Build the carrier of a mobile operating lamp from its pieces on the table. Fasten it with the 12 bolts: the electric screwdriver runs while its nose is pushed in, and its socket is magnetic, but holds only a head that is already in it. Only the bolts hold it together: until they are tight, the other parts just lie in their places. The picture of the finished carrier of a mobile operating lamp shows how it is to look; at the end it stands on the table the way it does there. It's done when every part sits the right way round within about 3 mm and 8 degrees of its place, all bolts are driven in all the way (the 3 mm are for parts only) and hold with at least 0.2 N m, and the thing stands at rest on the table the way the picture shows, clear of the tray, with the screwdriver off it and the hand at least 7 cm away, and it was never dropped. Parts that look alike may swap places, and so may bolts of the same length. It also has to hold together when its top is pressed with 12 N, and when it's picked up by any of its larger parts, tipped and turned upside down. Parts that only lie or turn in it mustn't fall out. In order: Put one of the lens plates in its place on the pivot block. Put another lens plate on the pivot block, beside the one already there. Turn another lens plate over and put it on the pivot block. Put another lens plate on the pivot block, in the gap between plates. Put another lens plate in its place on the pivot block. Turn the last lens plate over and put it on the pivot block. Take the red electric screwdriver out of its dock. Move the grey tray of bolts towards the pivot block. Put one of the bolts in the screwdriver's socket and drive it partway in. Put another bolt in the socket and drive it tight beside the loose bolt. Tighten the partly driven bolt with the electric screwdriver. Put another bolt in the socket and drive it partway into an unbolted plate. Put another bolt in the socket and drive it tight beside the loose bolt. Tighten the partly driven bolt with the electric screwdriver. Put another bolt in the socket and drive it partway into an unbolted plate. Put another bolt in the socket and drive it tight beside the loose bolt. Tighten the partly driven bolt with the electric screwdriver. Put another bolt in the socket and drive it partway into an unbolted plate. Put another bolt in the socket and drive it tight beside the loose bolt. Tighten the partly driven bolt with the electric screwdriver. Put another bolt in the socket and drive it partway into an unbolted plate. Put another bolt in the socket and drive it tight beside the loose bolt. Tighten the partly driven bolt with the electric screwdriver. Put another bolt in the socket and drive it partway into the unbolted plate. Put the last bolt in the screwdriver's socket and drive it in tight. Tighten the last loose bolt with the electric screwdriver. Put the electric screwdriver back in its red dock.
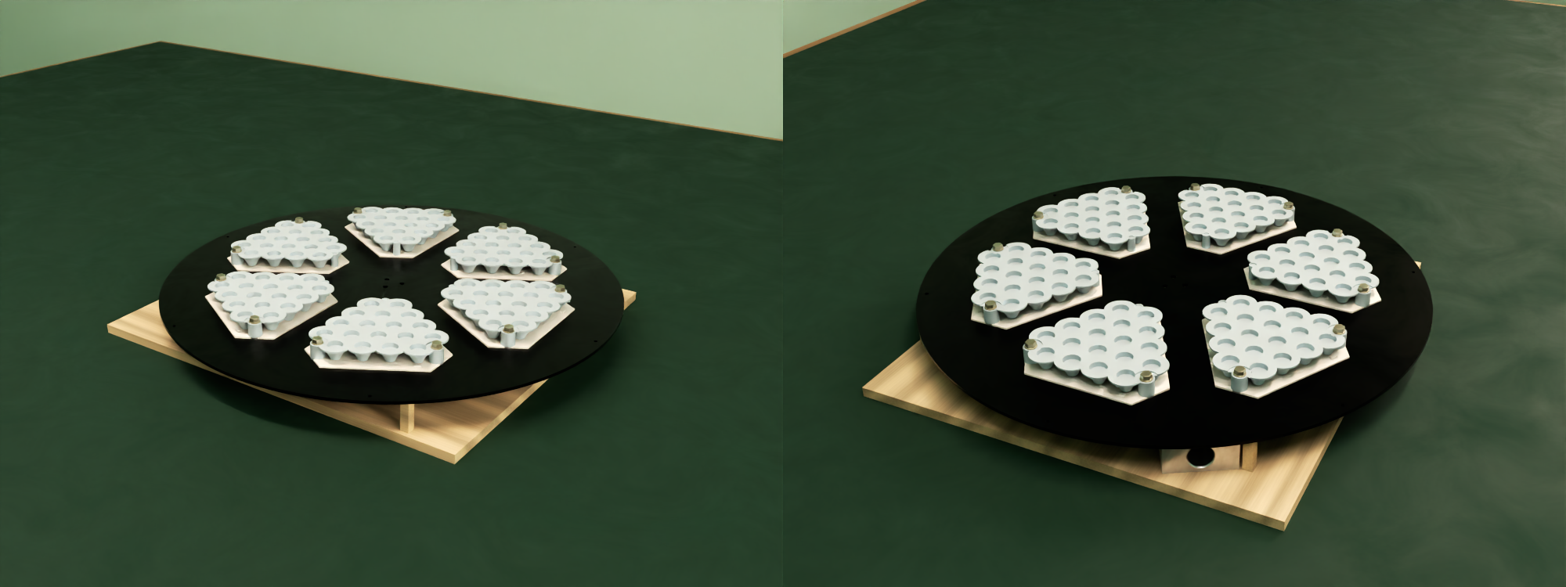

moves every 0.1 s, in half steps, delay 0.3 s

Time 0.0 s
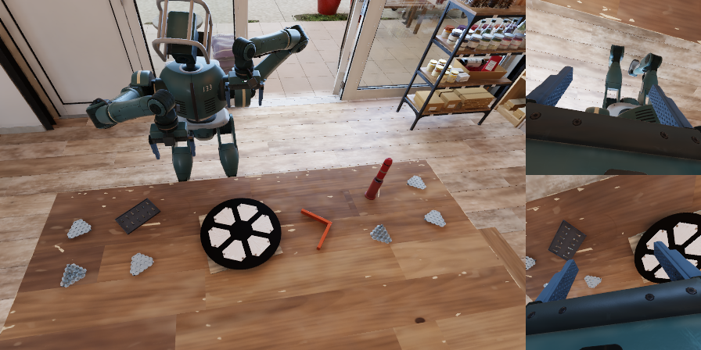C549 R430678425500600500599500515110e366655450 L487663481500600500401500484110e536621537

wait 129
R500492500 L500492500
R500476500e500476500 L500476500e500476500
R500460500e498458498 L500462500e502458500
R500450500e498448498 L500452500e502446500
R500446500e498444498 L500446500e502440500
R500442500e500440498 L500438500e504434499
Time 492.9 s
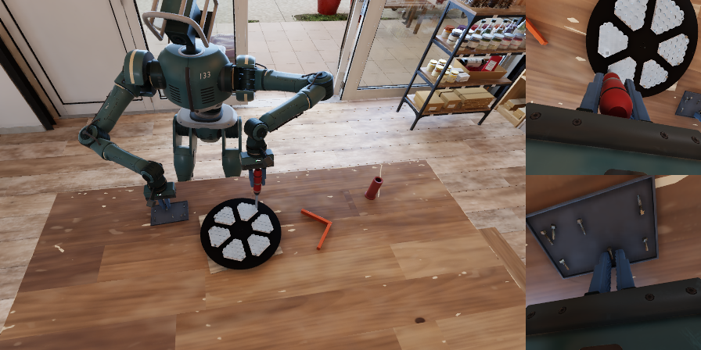C549 R407747417500600500402500483009e343688456 L501699411506596474402500478029e555634473

L500506502
hold
hold
hold
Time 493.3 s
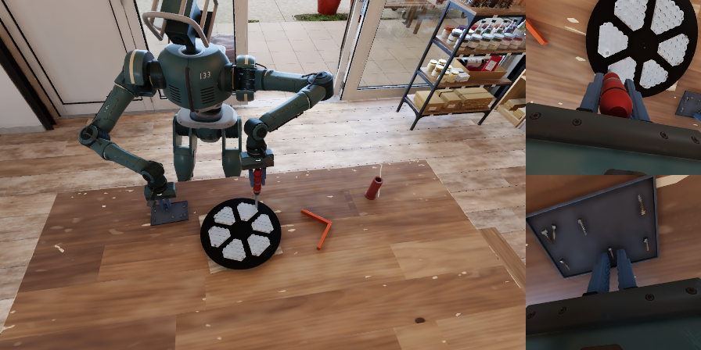C549 R408747417500600500402500483012e343688456 L501699411506596474402500478029e555634473

R502502500
hold
R504502497 L502508502
R503500495
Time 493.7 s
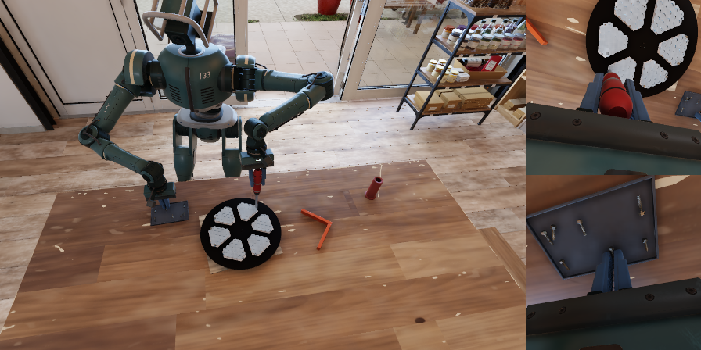C549 R407747417500600500402500483004e343688456 L501699411506596474402500478029e555634473

R503500493
hold
R502502498
R502502498500500500495 L500508502
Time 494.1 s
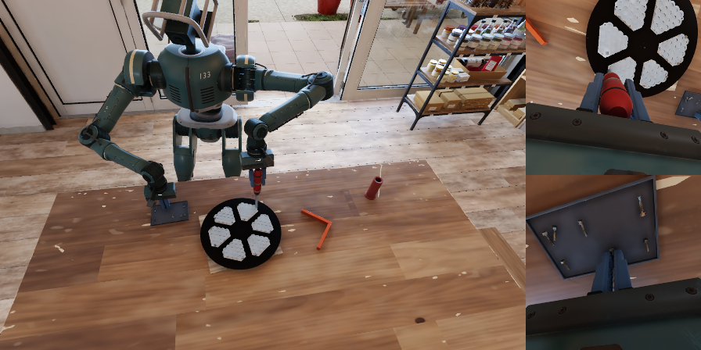C549 R408747417500600500402500483004e344688455 L501699411505596474402499478029e555635473

hold
hold
hold
hold
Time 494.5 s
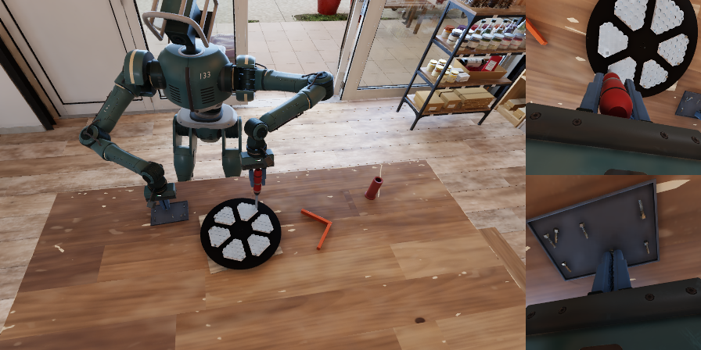C549 R408747416500600500402500483003e344688455 L501699411505596474402499478029e555635473

hold
hold
hold
hold
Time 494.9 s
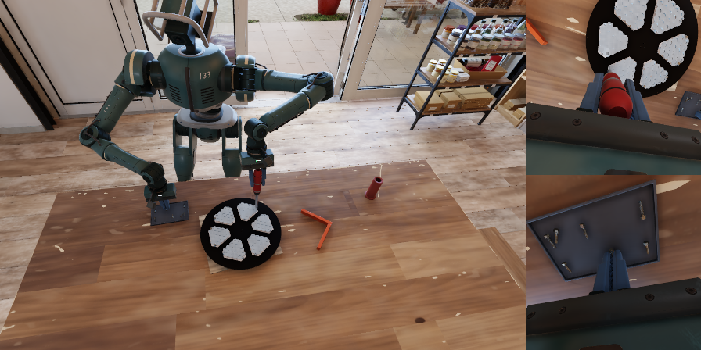C549 R408747416500600500402500483001e344688455 L501700411505596474402500478029e555635473

hold
hold
hold
hold
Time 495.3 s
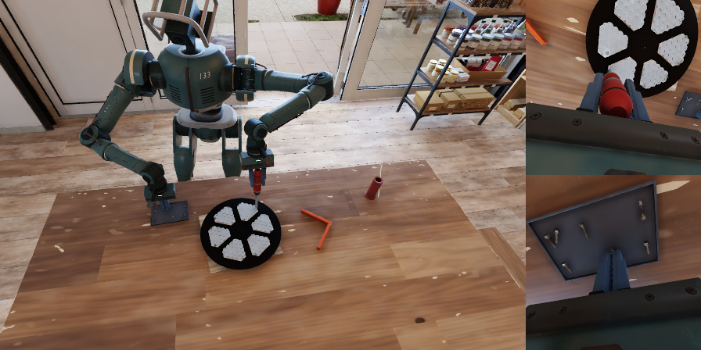C549 R408747416500600500402500483001e344688455 L501700411505596474402500478029e555635473

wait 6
L500502500
L500502500502496500500
L500502500502492500500
L500502500502492500500
L500498500
L500494500500498500500
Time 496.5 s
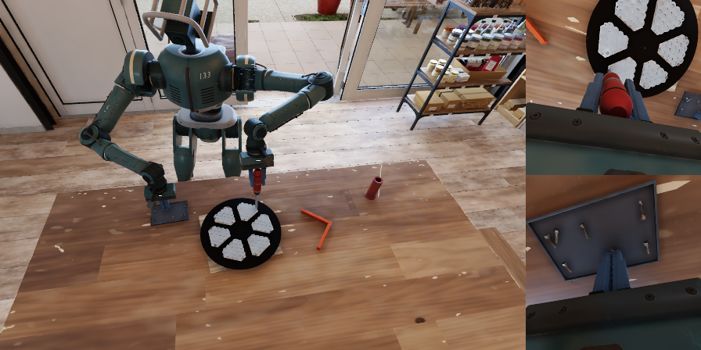C549 R408747416500600500402500483001e344688455 L501699411506596474403500476029e555634473

L500490500
L500488500
hold
hold
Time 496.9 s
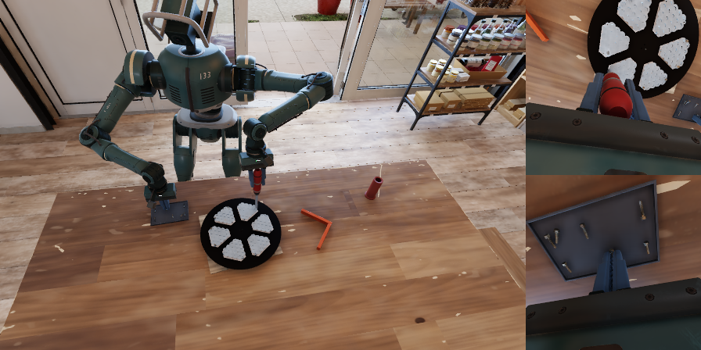C549 R408747416500600500402500483001e344688455 L501699411507596475404500473029e555634472

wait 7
R500498500 L500494500
R502492500 L500488502
R502480500502498500500 L496478501
R502470502502496498500 L488470500500504500500
